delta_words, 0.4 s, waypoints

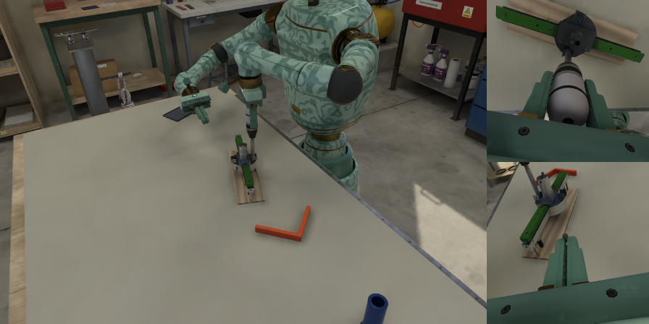R -175 659 1226, 42 35 -84, -90 0 -45, 2. L -2 570 1040, 1 100 0, -20 0 98, 36. Base. Camera 779, -3 57 82, 100 5 0

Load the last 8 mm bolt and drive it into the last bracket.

R right 0 close 2 L left 1 up 7 ccw 2 close 35 B500500500
